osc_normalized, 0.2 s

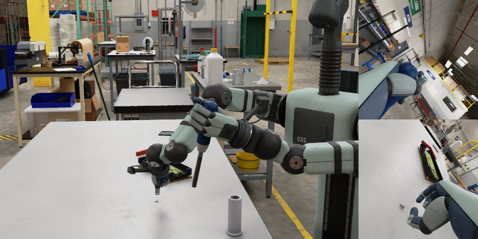R 491 -338 38, -6 -7 -100, -67 -73 9, 6, tips 14 26 90, 15 53 92, 6 37 62, -8 34 55. L 692 63 421, 39 -82 43, -87 -47 -11, 0, tips 30 -53 87, 16 -30 65, 5 -27 63, -7 -23 60. Base. Camera 1279 765 589, -61 -76 -22, -78 62 -1

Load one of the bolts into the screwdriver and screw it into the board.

[-0.011, -0.030, -0.018, 0.000, 0.001, -0.073, 0.85, 0.000, 0.000, 0.000, 0.000, 0.000, 0.000, 0.000, 0.000, 0.000, 0.000, 0.000, 0.000, 0.000, 0.000, 0.000, 0.000, 0.000, 0.000, 1.00, 0.000, 0.000, 0.000, 0.000, 0.000, 0.000, 0.000, 0.000, 0.000, 0.000, 0.000, 0.000, 0.000, 0.000, 0.000]
